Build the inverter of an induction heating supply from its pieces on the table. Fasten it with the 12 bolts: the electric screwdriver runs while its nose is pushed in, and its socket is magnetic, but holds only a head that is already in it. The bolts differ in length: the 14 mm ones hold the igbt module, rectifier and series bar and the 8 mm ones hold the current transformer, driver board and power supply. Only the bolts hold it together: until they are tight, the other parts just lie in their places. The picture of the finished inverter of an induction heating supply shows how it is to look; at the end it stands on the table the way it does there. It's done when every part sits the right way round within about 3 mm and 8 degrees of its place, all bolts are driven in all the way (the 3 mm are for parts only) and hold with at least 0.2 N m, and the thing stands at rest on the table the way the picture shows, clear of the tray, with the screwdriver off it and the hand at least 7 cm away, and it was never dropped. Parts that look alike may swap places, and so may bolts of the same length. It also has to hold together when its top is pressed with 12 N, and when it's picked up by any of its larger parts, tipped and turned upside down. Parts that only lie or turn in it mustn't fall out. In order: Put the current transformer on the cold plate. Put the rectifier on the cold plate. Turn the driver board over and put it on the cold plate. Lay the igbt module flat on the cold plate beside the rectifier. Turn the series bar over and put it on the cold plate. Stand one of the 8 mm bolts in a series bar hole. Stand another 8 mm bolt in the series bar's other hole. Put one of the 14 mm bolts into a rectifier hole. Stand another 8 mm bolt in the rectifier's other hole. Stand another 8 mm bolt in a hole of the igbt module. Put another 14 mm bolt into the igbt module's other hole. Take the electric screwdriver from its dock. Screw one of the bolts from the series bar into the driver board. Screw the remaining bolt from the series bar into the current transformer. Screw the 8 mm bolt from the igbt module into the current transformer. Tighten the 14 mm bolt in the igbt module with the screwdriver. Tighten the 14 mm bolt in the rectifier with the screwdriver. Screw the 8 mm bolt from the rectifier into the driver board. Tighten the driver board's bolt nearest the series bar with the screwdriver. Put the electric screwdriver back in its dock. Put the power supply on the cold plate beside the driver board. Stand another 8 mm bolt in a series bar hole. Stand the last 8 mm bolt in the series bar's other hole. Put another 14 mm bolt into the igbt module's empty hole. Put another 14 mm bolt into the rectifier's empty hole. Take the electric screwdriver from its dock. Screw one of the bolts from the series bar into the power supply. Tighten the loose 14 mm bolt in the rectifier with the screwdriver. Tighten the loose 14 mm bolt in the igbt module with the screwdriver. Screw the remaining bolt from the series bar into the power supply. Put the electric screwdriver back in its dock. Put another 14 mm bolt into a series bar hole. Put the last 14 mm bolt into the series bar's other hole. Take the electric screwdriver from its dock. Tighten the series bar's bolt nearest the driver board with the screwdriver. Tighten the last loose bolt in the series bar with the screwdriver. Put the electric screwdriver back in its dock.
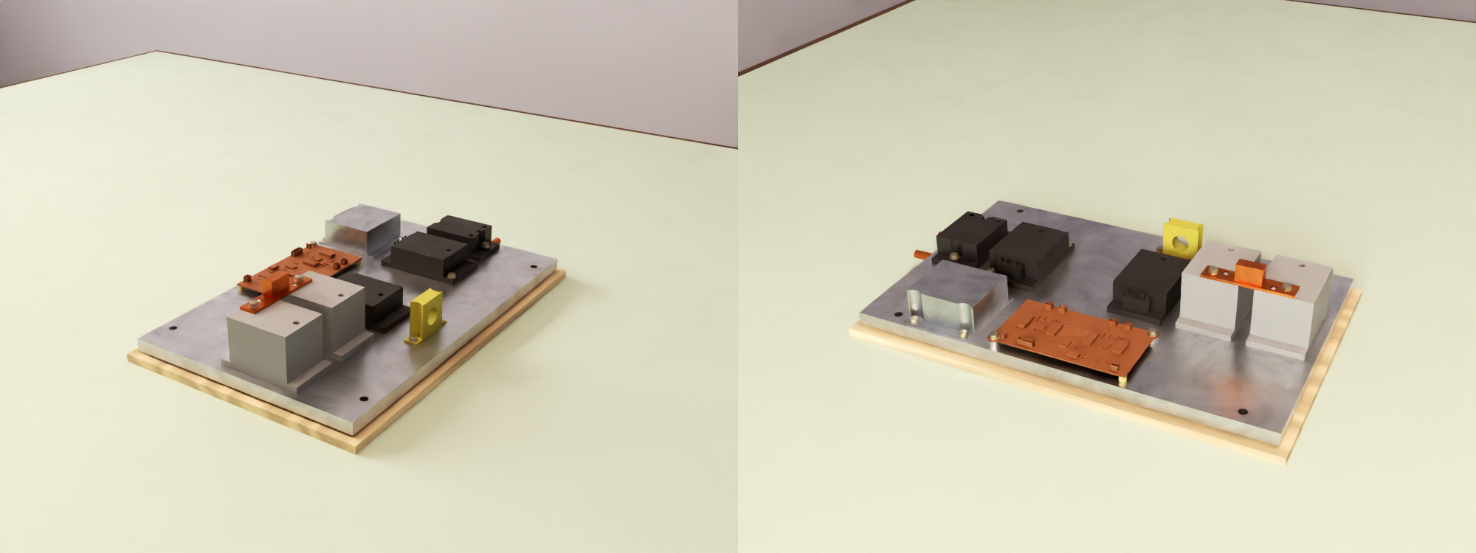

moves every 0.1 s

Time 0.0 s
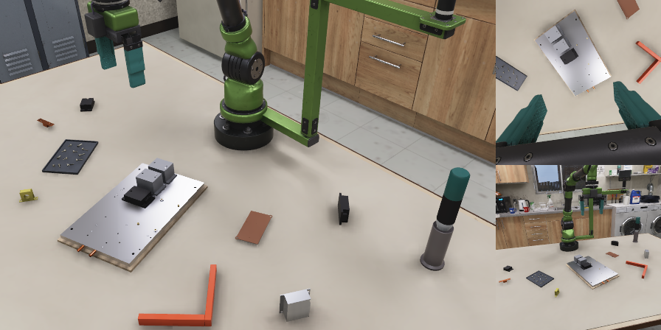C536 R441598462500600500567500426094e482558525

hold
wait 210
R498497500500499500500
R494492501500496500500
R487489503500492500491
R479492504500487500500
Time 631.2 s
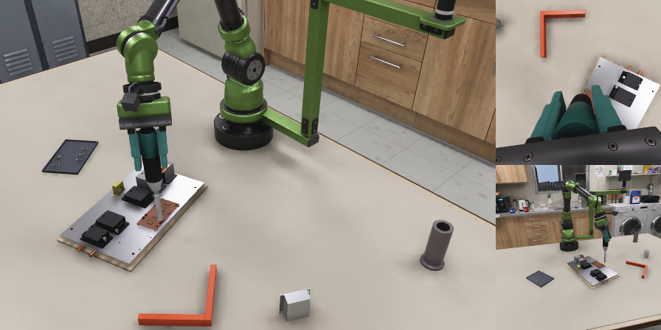C536 R452636440505594466401500485038e479558528

R476489498500502500500
R465492498500503500500
R461494498500504500500
R462495498500504500500
R470497498500503500500
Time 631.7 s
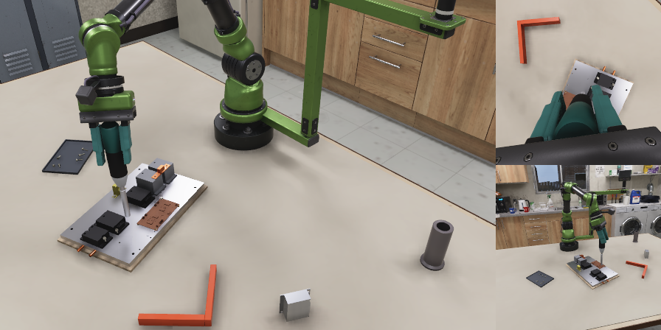C536 R434633439504594466400500491038e472561524

R479498498
R489499499499501501500
hold
R500499500500501500500
hold
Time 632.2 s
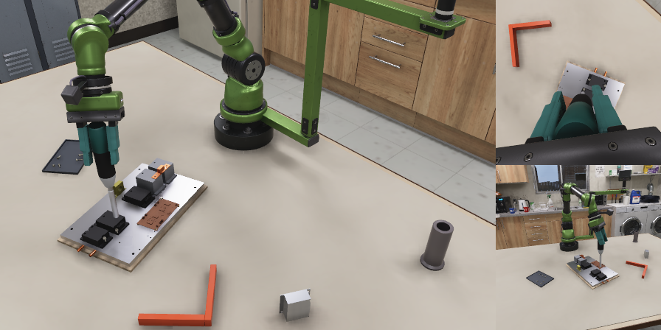C536 R430633439503594465400500493038e470563523

hold
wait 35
R500502498
R499507495
R499510494
R499511496
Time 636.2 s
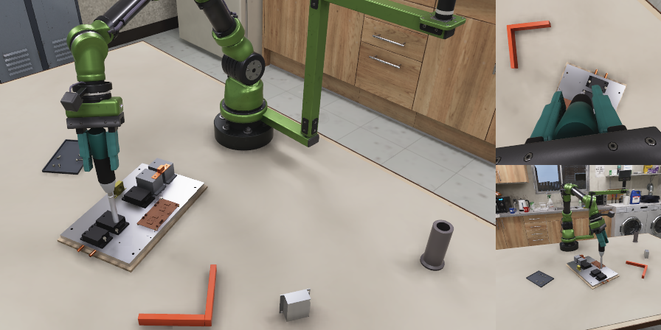C536 R430635437503594465400500492038e469564521

R499510498
R500508500
R500505500
hold
hold
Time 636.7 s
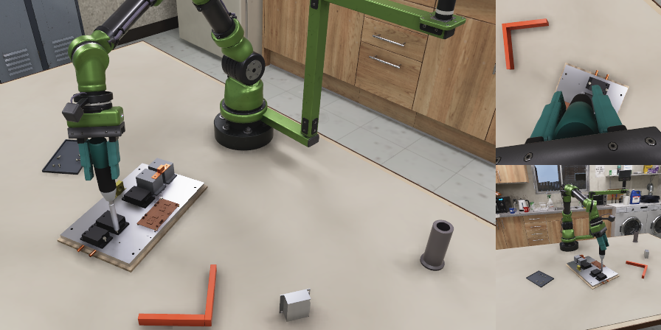C536 R430640436503594465400500493038e468565520

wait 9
R500500501
R499500501
R499500501
R499501501
hold
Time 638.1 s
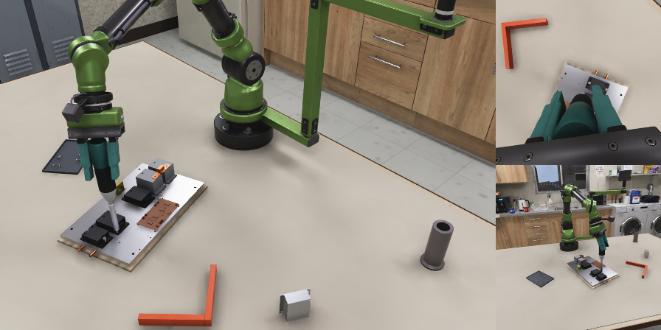C536 R430640437503594465400500493038e467565520

R500500500
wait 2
R501501500
R501502500
R501503500
R500504500
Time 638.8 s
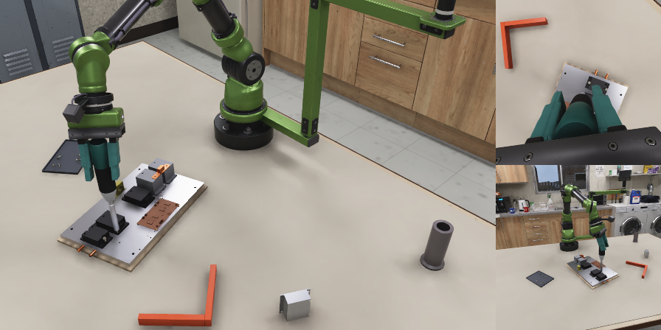C536 R430640437502594465400500493038e468564520

R500504500
R500504500
R500505500
R500504500
hold
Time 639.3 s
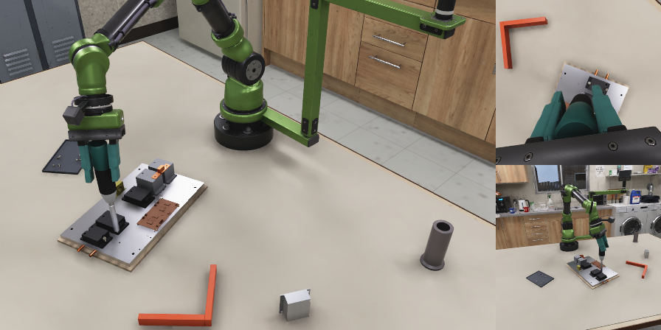C536 R430641437503594465400500492038e467565520

hold
hold
R500504500
hold
hold
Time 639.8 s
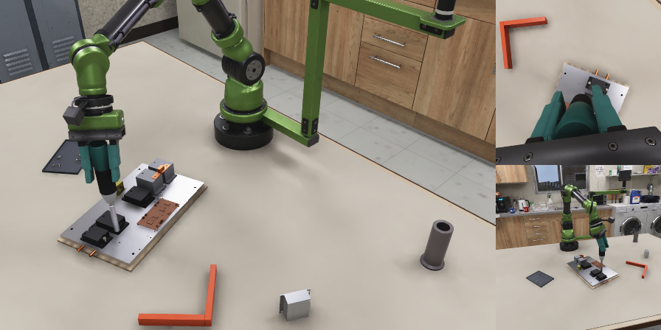C536 R430641437503594465400500493038e467565520

hold
hold
hold
hold
R500504500
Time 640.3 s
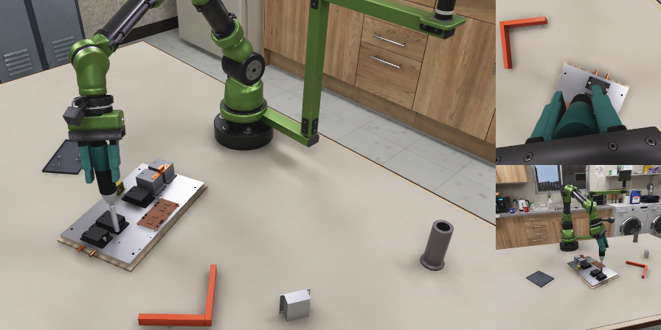C536 R430642437503594465400500493038e467565520

hold
hold
hold
hold
hold
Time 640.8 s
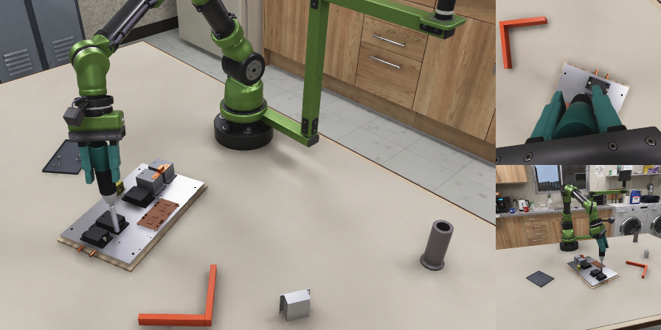C536 R430642437503594465400500493038e467565520

hold
hold
R500504500
hold
hold
